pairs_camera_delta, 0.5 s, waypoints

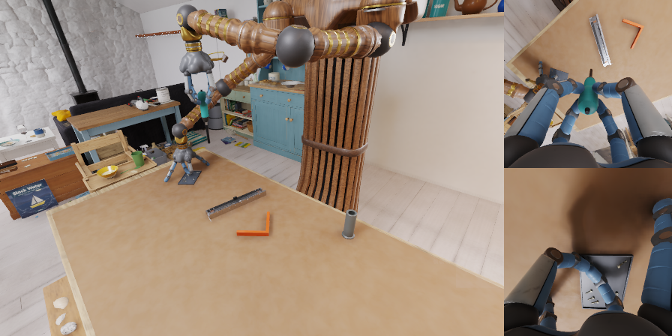R -391 32 1503, 2 84 55, 60 42 -68, 0, tips 0 -8 162, 137 0 164, 0 7 162, -136 0 166. L -200 -281 1002, 7 85 53, 83 25 -51, 29, tips 0 25 178, 23 0 178, -1 -23 178, -26 1 177. Base. Camera 737, -7 -87 -49

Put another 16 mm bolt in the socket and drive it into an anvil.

R: position x=+0 y=-3 z=-1 grip=+1 thumb thumb_x=+0 thumb_y=+2 thumb_z=-2 index index_x=-10 index_y=+0 index_z=+7 middle middle_x=+0 middle_y=-3 middle_z=-2 ring ring_x=+3 ring_y=+0 ring_z=+2 | L: position x=+0 y=-1 z=-1 grip=-15 thumb thumb_x=+0 thumb_y=-31 thumb_z=-19 index index_x=-40 index_y=-1 index_z=-28 middle middle_x=+1 middle_y=+42 middle_z=-31 ring ring_x=+44 ring_y=-2 ring_z=-33 | base forward=+0 left=+0 turn_left=+0.0
